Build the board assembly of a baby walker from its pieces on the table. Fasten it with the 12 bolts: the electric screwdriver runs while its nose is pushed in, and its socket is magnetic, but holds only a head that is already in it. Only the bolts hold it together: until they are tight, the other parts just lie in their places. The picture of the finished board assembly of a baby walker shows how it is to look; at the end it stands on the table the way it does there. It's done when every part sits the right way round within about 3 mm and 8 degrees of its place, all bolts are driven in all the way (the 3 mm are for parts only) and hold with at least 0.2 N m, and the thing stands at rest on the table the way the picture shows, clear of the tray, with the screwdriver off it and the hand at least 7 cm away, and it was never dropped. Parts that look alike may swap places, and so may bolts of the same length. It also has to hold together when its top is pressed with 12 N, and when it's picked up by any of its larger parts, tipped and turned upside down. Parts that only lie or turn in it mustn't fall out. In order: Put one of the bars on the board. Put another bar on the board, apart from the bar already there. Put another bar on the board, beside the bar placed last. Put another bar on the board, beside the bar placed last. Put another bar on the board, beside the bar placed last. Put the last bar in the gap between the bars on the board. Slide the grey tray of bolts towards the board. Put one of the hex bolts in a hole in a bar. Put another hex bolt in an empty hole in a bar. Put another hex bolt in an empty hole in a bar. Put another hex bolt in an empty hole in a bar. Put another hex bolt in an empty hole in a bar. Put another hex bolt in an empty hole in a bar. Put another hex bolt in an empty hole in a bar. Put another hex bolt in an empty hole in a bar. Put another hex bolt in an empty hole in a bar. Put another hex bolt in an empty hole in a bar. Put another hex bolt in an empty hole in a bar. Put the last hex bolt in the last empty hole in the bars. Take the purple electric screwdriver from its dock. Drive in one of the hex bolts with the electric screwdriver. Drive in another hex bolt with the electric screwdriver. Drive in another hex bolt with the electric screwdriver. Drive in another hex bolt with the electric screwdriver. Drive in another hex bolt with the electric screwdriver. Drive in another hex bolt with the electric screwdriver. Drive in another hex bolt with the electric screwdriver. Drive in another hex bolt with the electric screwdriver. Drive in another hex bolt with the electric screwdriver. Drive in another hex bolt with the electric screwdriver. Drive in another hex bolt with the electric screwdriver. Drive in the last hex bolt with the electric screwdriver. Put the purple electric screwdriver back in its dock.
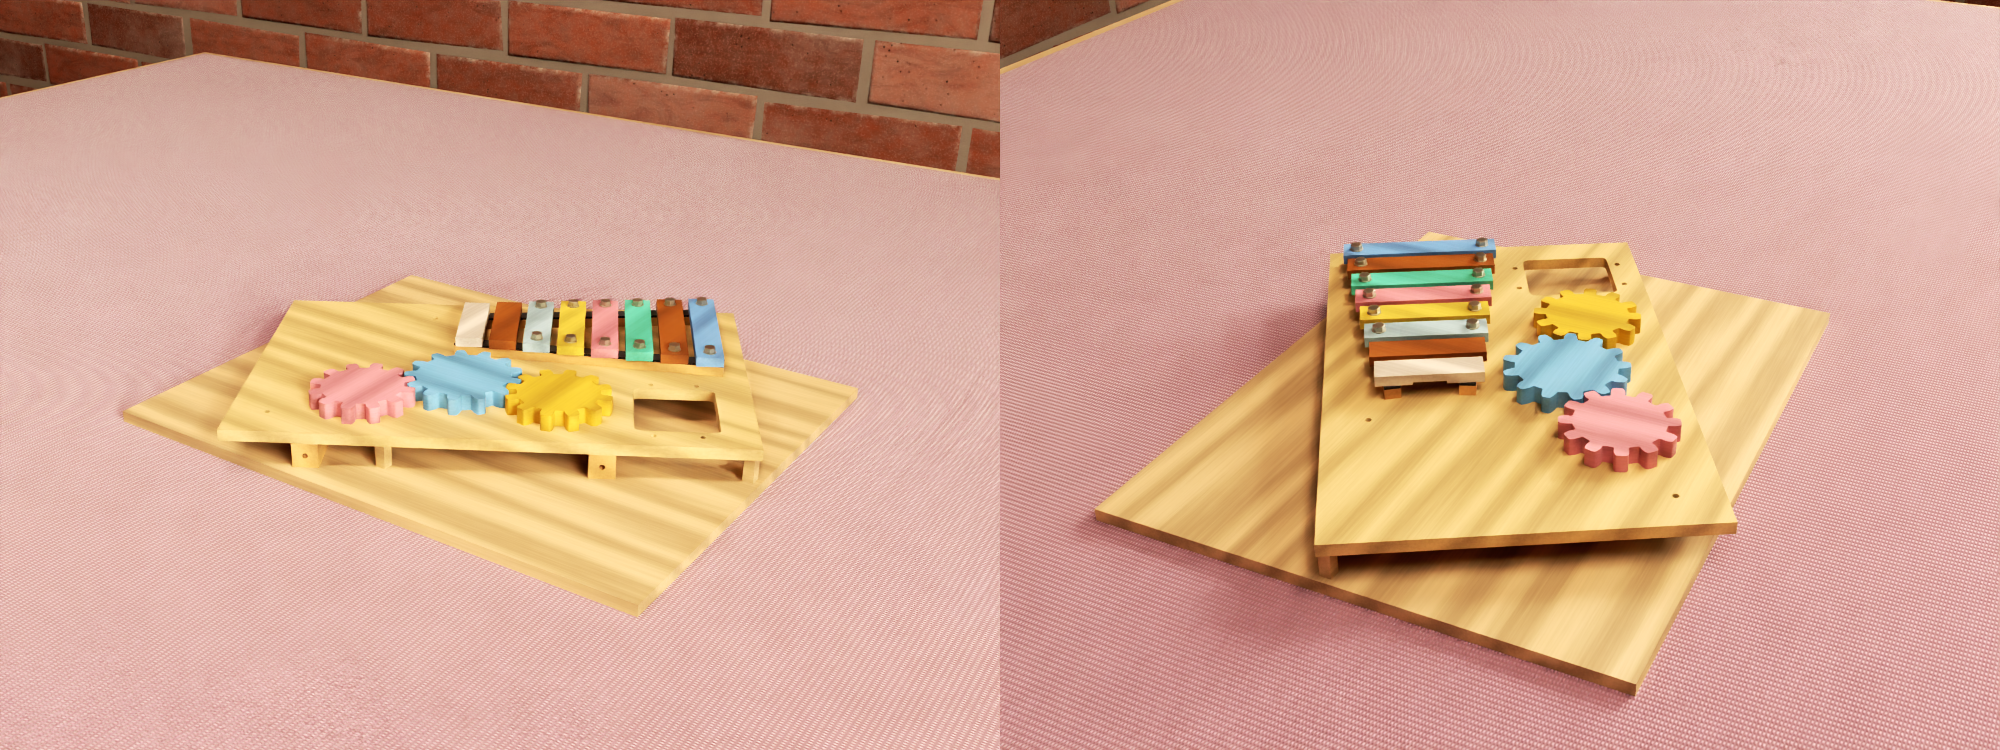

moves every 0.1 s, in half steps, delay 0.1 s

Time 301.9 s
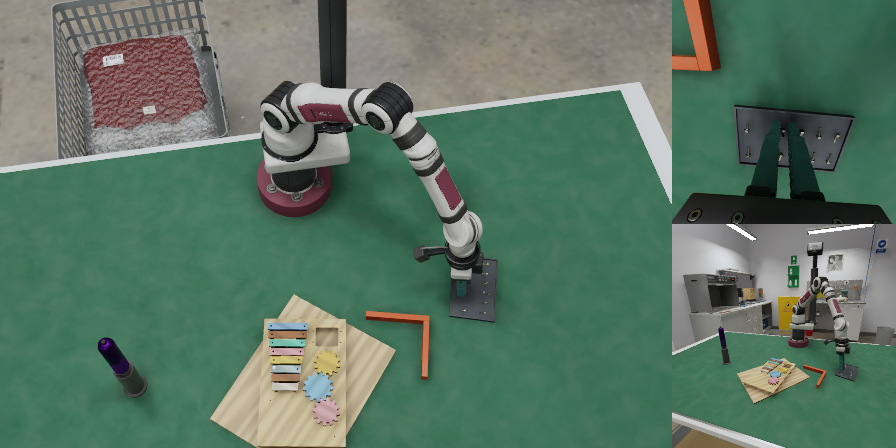C560 R562875428512599498515500599009

hold
R500502500
hold
hold
hold
hold
R500502500500500500491
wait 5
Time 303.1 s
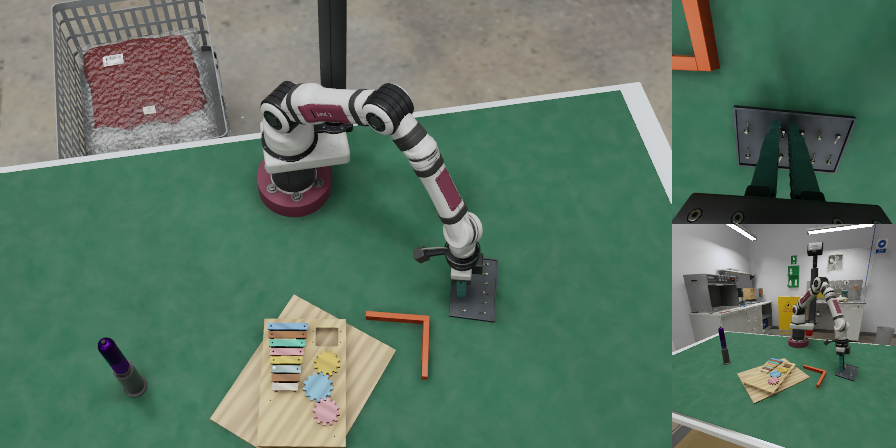C560 R562875428512599498515500599009

hold
hold
hold
hold
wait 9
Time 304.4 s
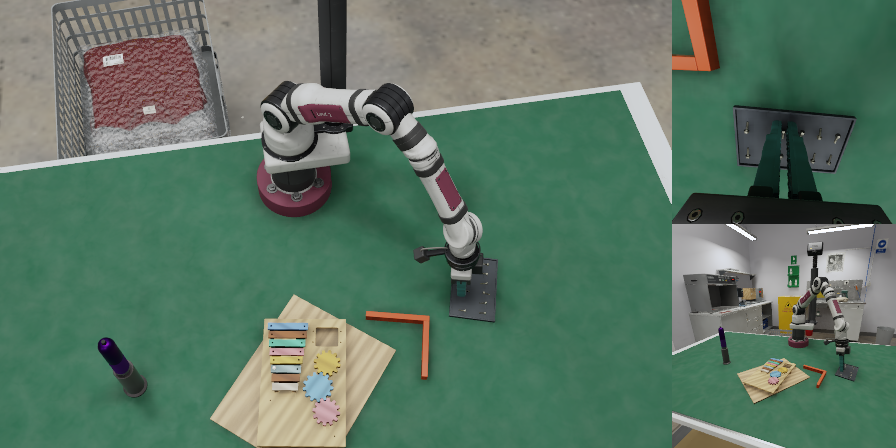C560 R562875428512599498515500599006

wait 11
R499490498
R496476498500500503500
R476466488498494511500
R453460473495490521500
R429462461491486532500
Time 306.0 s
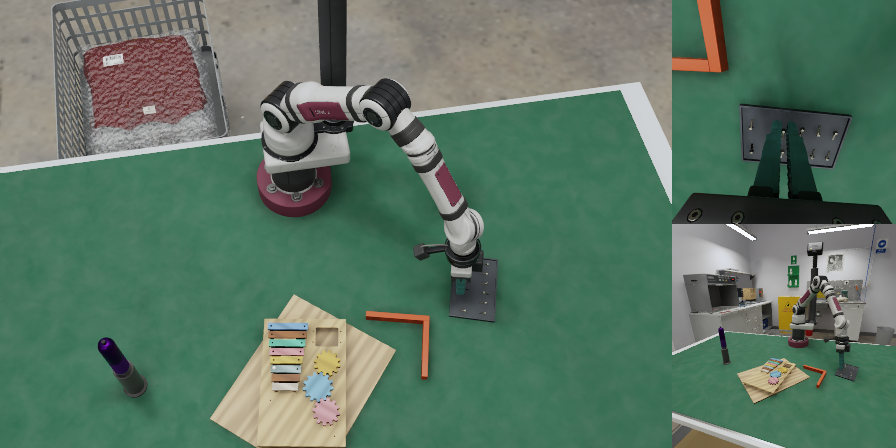C560 R560871427509600498513501599006

R413468452488480541500
R405472446487478547500
R401474444488478548500
R401476444488478548500
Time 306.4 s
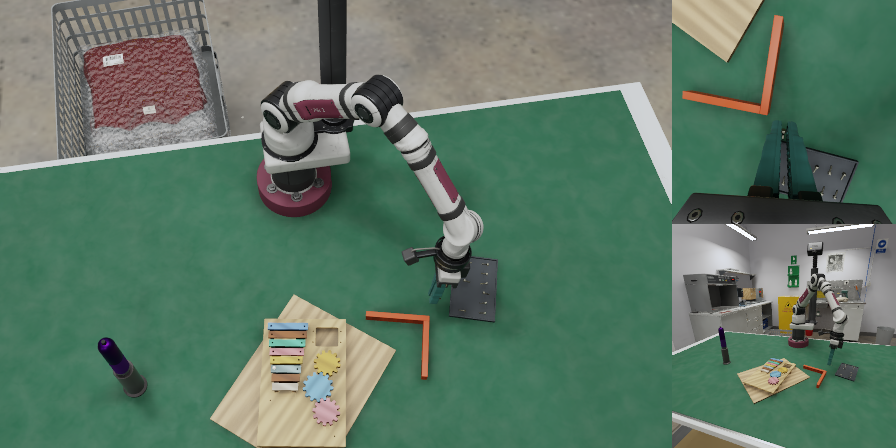C560 R543863418484598490498509600006

R401476444486478548500
R400478445486478548500
R401480446487478549500
R401484446487478549500
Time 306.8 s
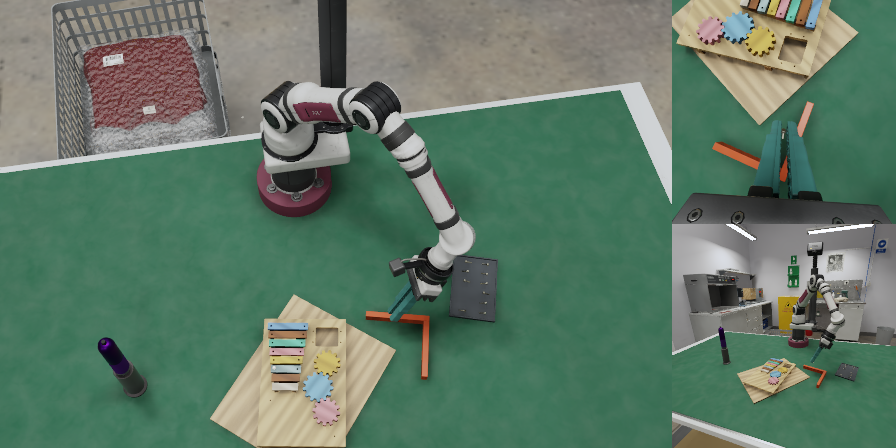C560 R521858406455587478478514597006

R398486446486476548500
R398488446486476548500
R401490446487476549500
R405494448487478549500
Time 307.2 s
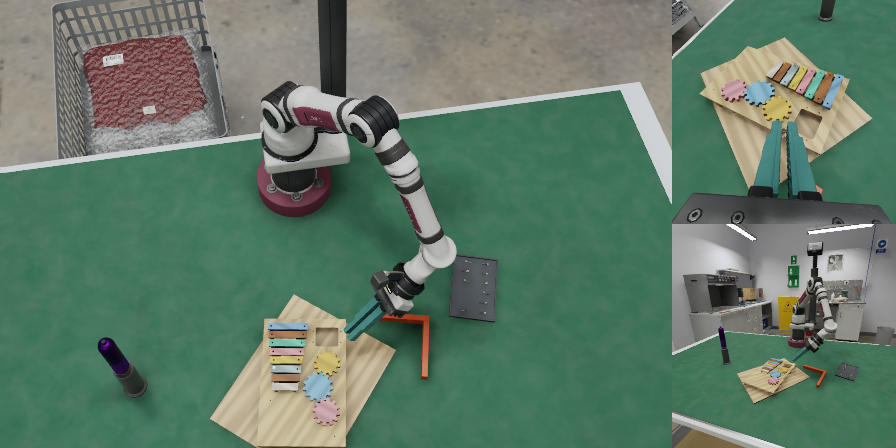C560 R499855394434564461458511590006

R410500452486478545500
R426512460490480537500
R447524472491484529500
R471528487495490516500
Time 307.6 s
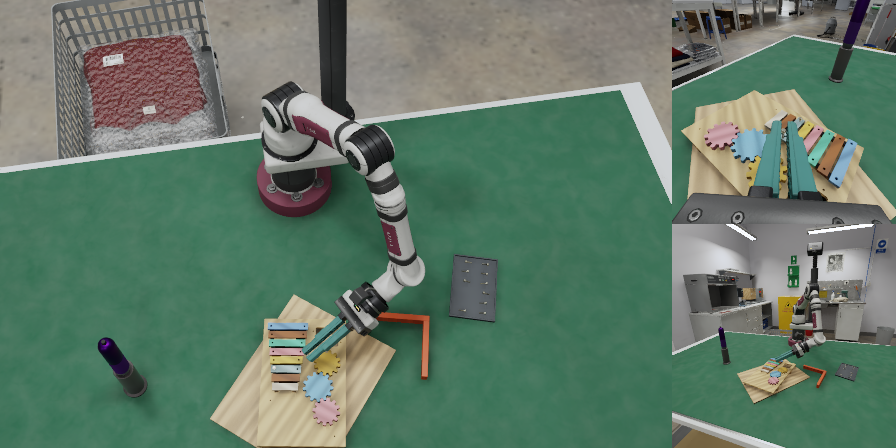C560 R479856384424537446443501582006

R488528497
R497518500501500502500
hold
hold
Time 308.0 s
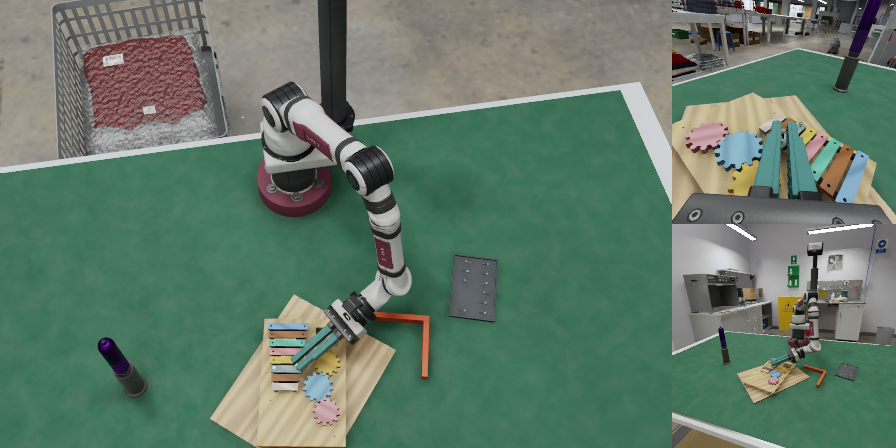C560 R475861382424530443440499580006

hold
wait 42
R500502500
R500506500497500500500
R500508500497502500500
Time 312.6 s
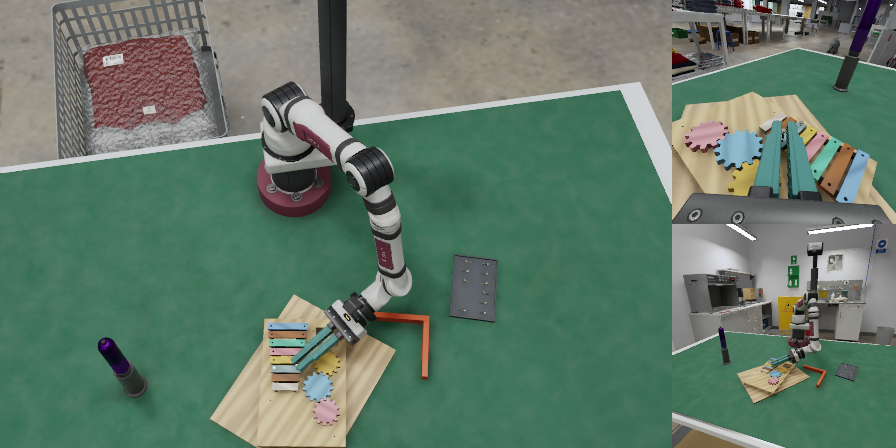C560 R475861382424530443440499580006

hold
hold
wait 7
R500504500
R500506500
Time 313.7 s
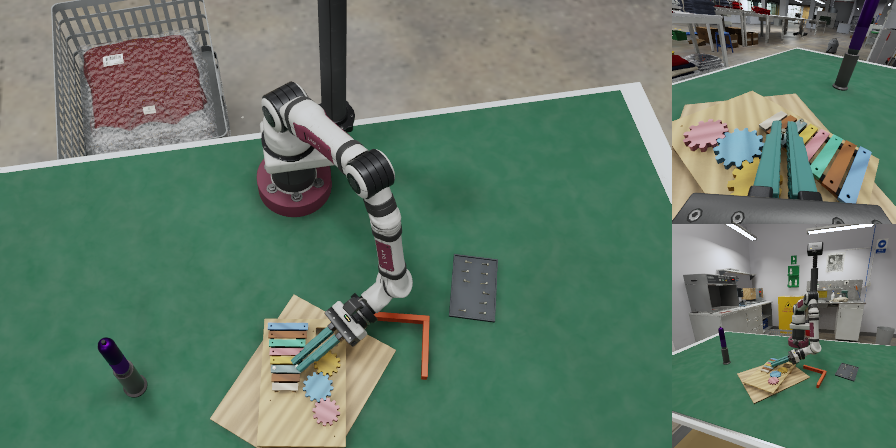C560 R475862382423530443440500580006

R500506500
R500506500
R500508500
R500508500
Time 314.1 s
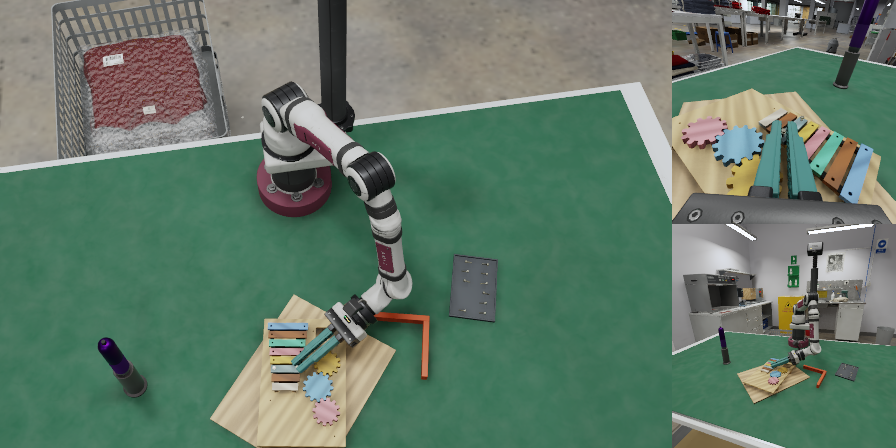C560 R475864382423529443440499580006

hold
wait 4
R500500500500500500515
R500500500500500500507
hold
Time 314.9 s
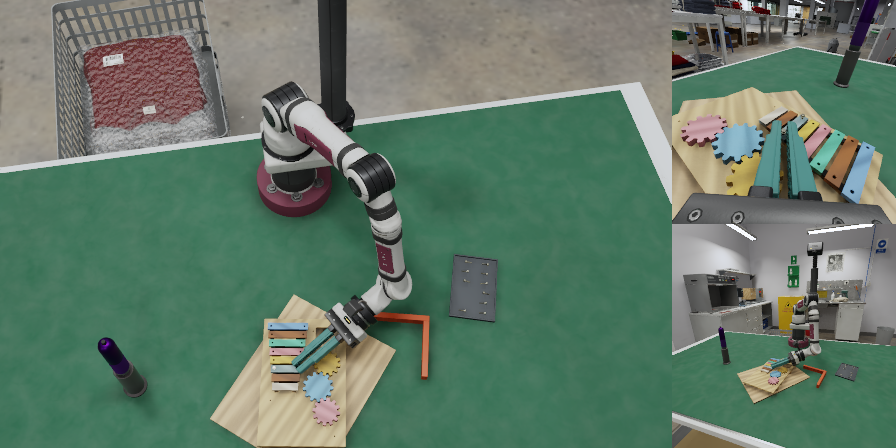C560 R475864382423529443440500580006

hold
hold
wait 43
R503488500
R507472502500502497497
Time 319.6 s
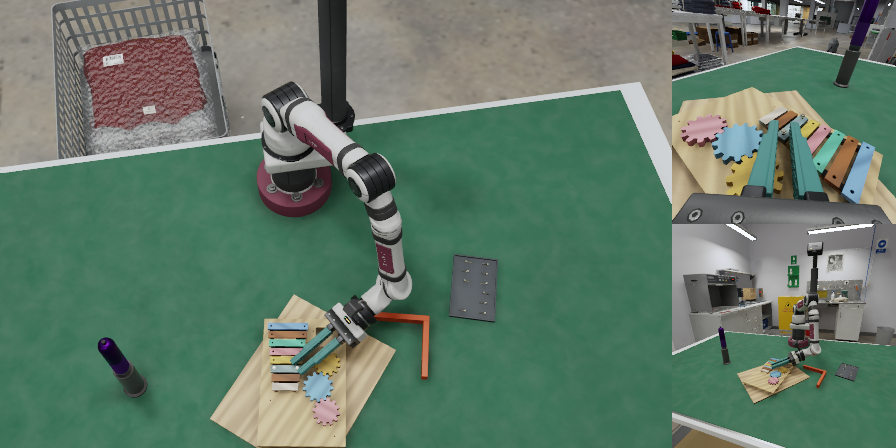C560 R475864382423529443440500580013

R529468513502508486506
R556474526504514475500
R582482537507520465500
R596490543509524458500
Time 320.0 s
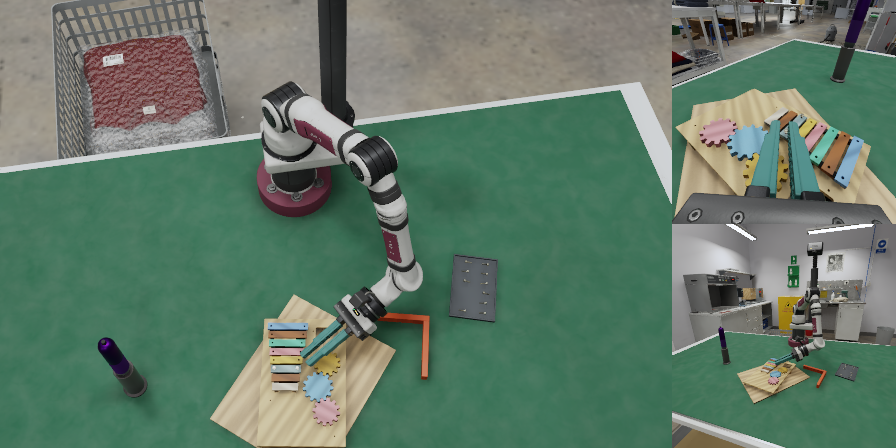C560 R482859385424538447444504583009

R603498546511524454500
R604502547511524454500
R607506548510526453500
R608508549510526453500
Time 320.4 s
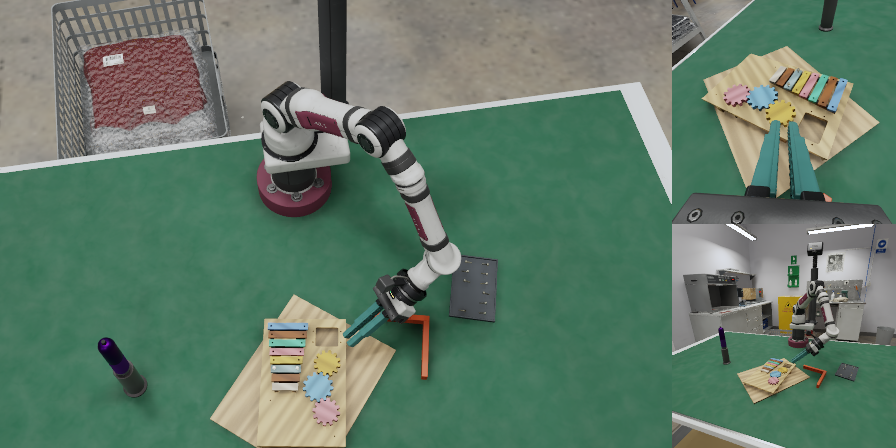C560 R504857395433564463462514592009

R610512551510524453500
R608512552510524453500
R607514551510524453500
R608514549510524453500
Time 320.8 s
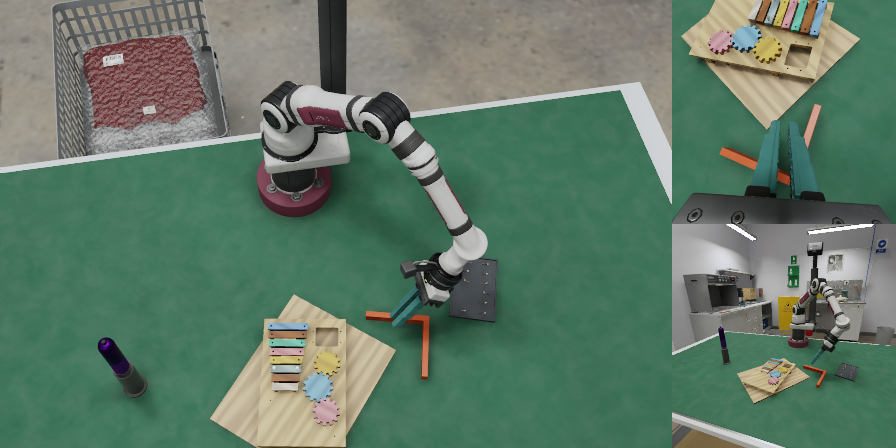C560 R527859406453585478485517597009

R608516549510526453500
R610520551510524453500
R610522551510524453500
R604524550510524453500
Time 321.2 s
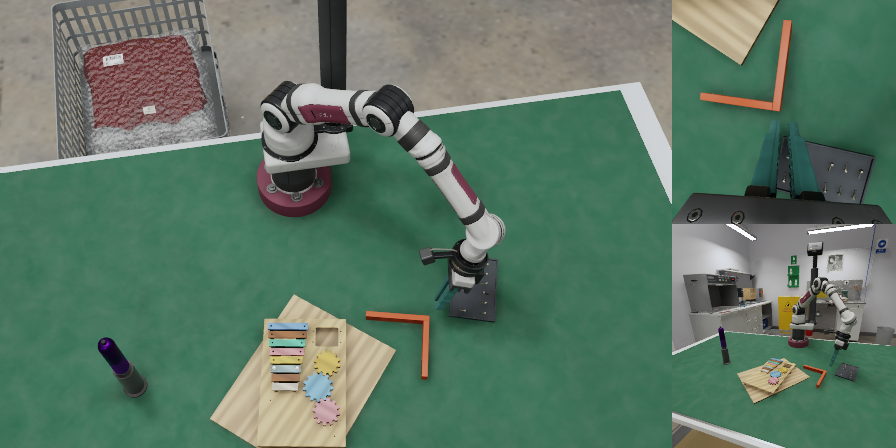C560 R551863417481598490507512599009

R589528544509520458500
R572532534508516467500
R545532521505510479500
R517530510502504489500
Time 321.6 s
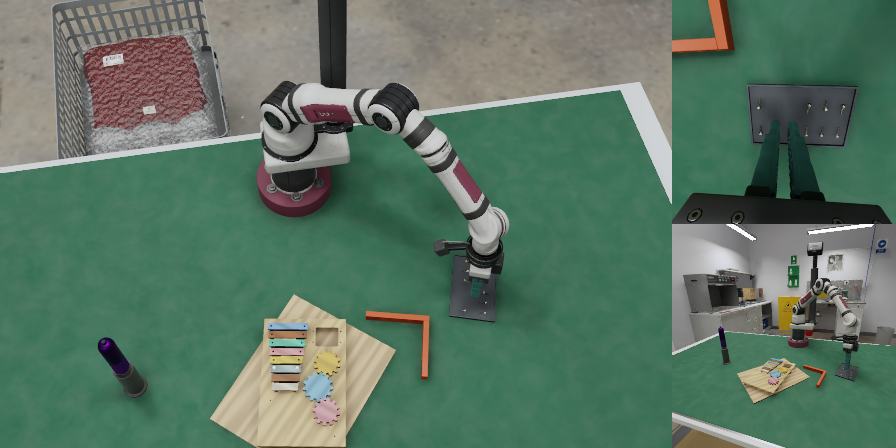C560 R570869426507600496524502597009

R504518502
R501506502
R501502502
hold
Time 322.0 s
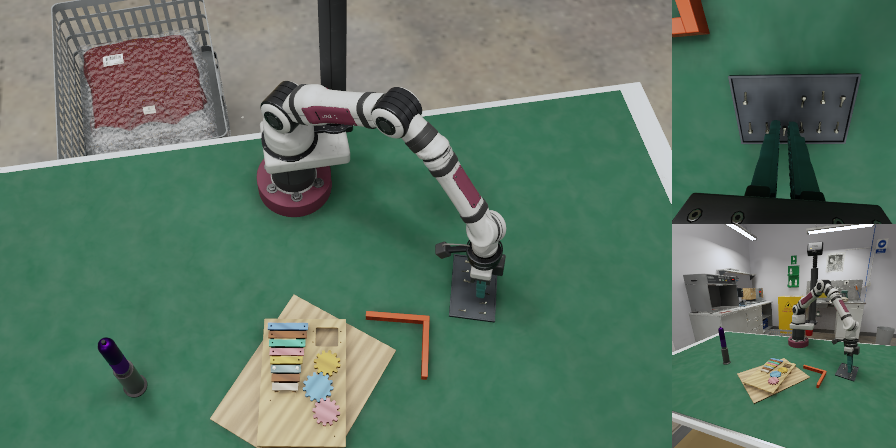C560 R573873427512599497526500597009

hold
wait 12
R501504502
R501506502
R500508500
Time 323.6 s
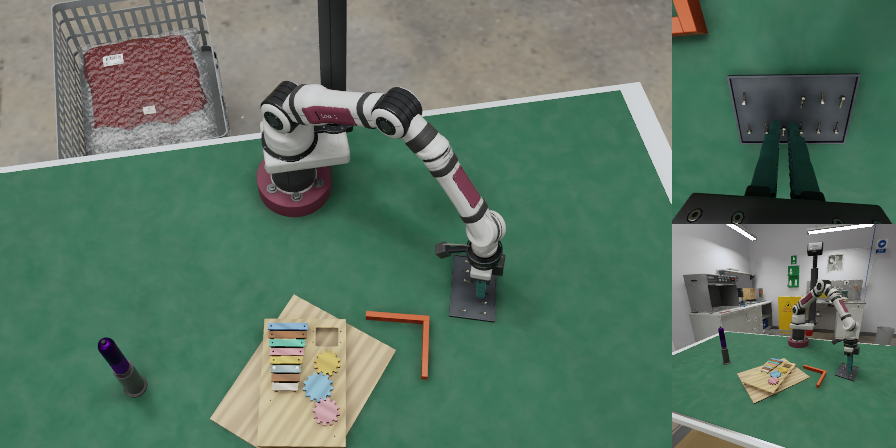C560 R573873427512599497526500597009

R499508498
R500508500
R500506500
hold
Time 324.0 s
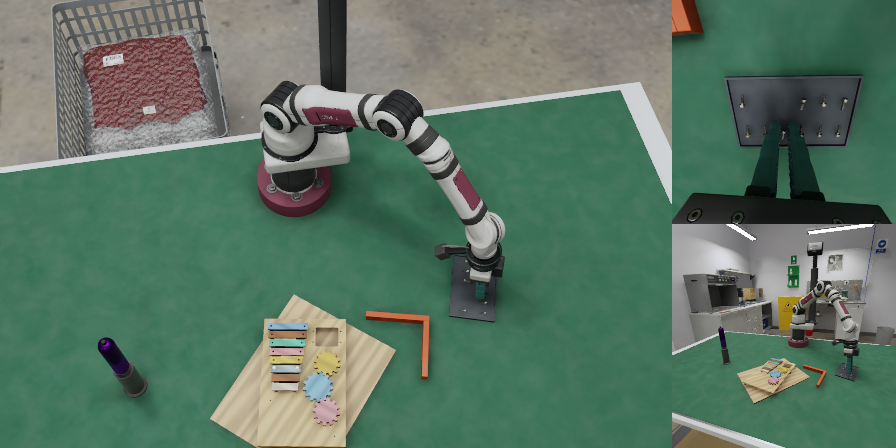C560 R573875427512599497526500597009

hold
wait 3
R500502500500500500491
hold
hold
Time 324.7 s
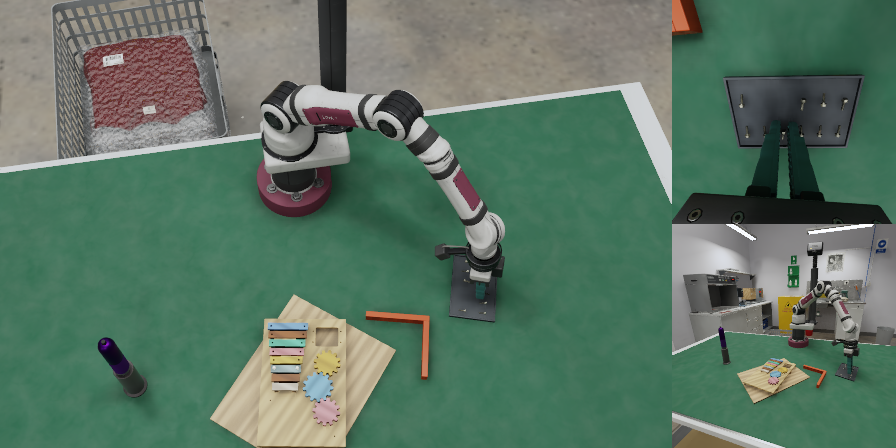C560 R573875427512599497526500597006

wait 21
R499490498
R495476496500498503500
R472464489498494511500
R445462476495490521500
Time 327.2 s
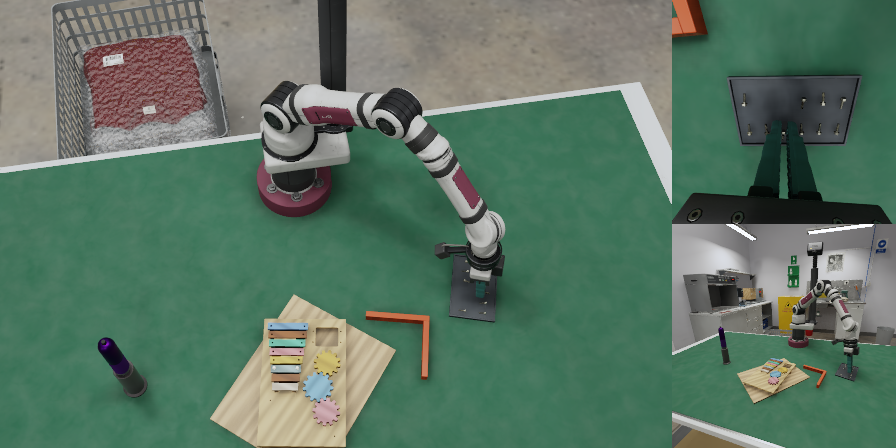C560 R572873427512599497525500597006

R421466467494484529500
R403470460493480538500
R394474454492478543500
R390474452492478543500
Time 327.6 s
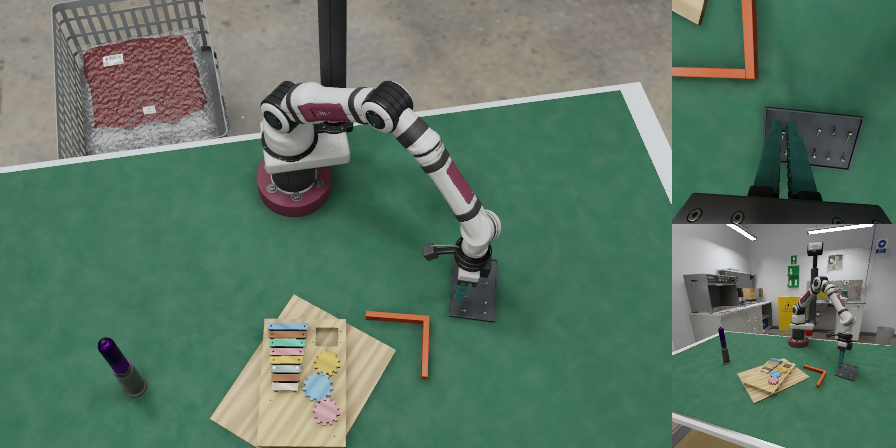C560 R556865420493600493513508599006

R388476453492478543500
R390478455490480544500
R389480457490478544500
R389482457490478544500
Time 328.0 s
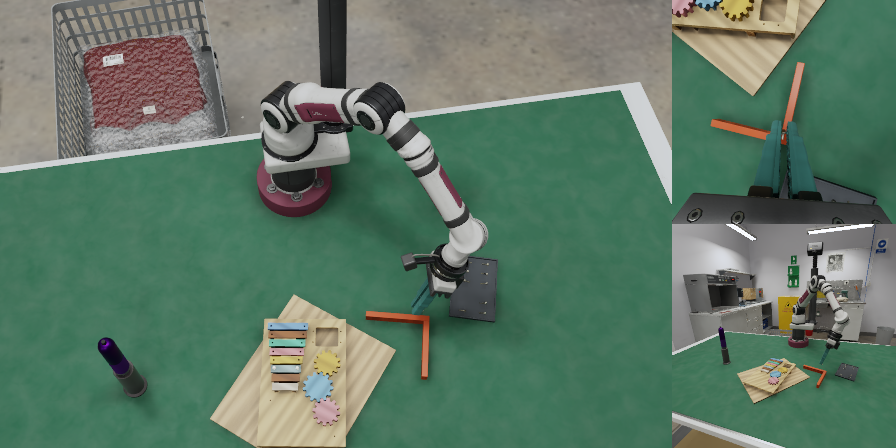C560 R533860410466593485494514599006

R389484457490478544500
R389484457490478544500
R389486460490476544500
R388488463492476543500
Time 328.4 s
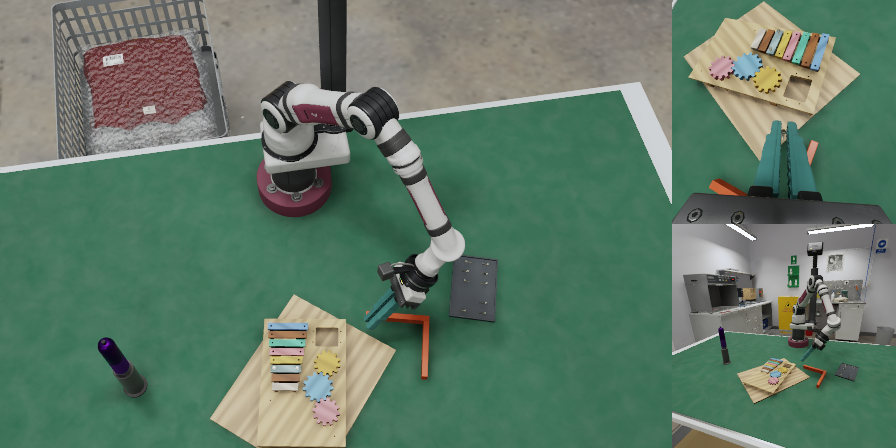C560 R509857401443577472473515595006

R391490463492476543500
R392494465490478544500
R395498466489478543500
R398500466491478542500
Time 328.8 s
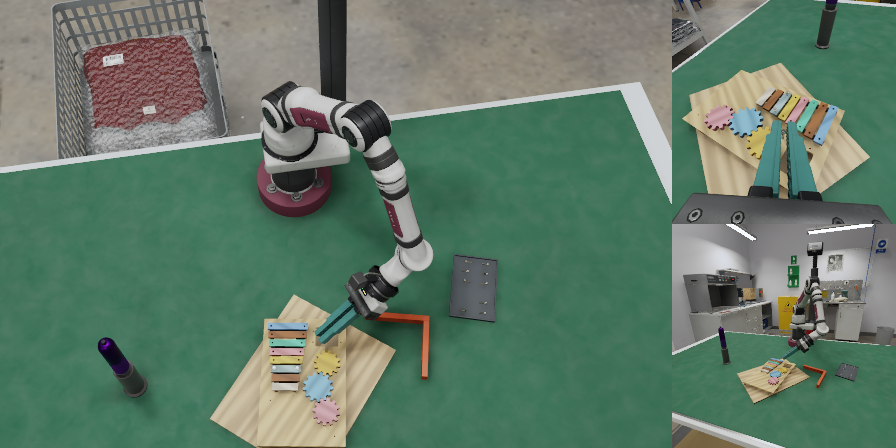C560 R484855393428555457454509588006

R414510474493480538500
R435522483494484529500
R460530490496490518500
R485530496
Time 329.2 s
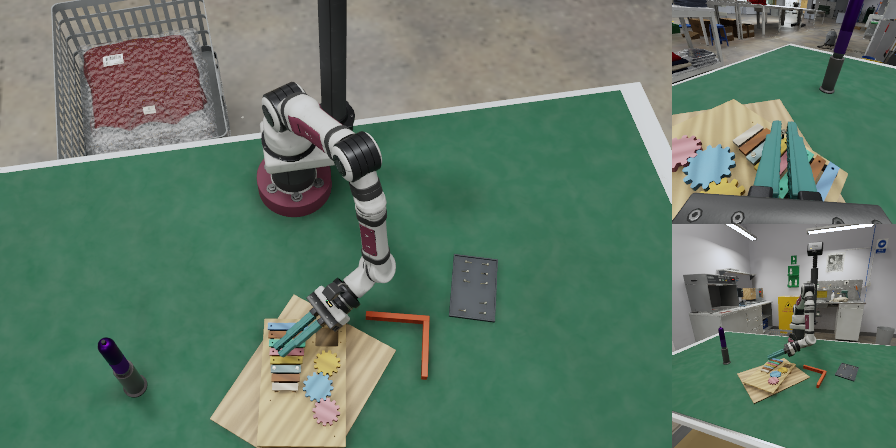C560 R465857387423532444441499581006

R497520500500498500500
hold
hold
hold
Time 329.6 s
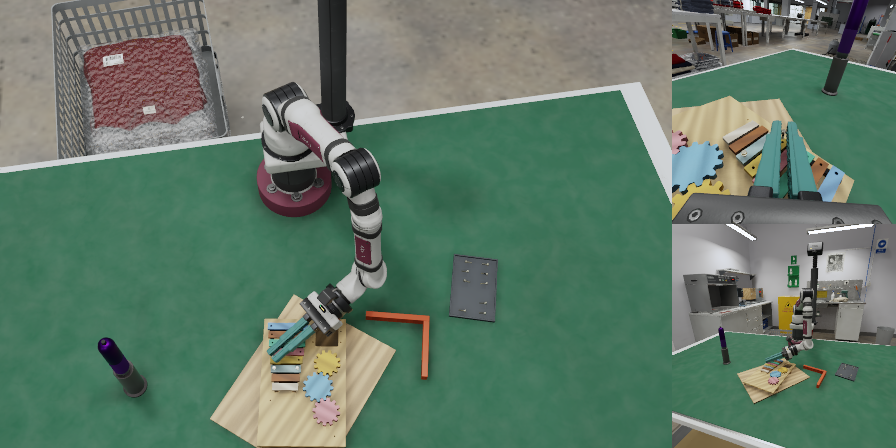C560 R463861387424530442439498579006

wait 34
R500502500500500503500
R501506502499498506500
R501506502
hold
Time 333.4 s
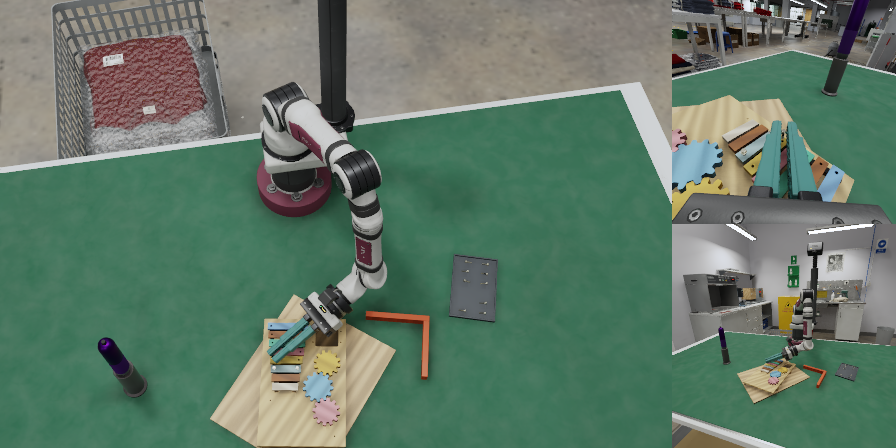C560 R464862387424528442439497579006

hold
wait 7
R500500500500500497500
R500504500
R500506500
